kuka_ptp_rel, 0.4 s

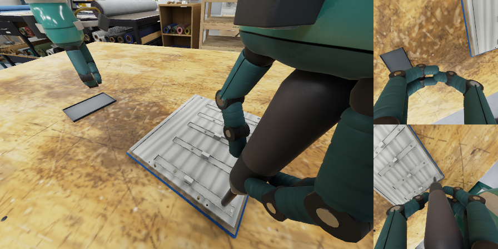R joints 109 37 -93 128 -85 70 73, 258 -23 169, -4 -3 -100, -79 -61 5, 21, tips 0 -19 143, 12 21 146, -12 18 146. L joints 52 75 -46 114 -99 88 -84, 404 315 127, 0 0 -100, -68 -73 0, 0, tips 0 4 129, 12 -2 129, -12 -4 130. Torso joints 480. Base. Head 15 45. Camera 187 21 276, 68 18 -71, 26 -97 0

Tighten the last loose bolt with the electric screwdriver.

R: PTP_REL {A1 -0.70, A2 -0.11, A3 -0.66, A4 0.15, A5 -1.18, A6 -0.33, A7 0.29}
R: GRIP(5.5)
